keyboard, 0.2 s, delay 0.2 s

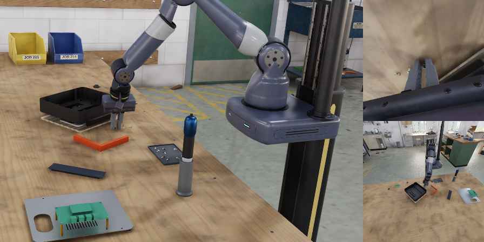R -188 649 1727, -10 97 23, -92 0 -39, 11. Base. Camera 664, 3 33 94, 100 -8 0

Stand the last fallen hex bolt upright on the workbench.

> d1 r11 w1 q3 l1 z4
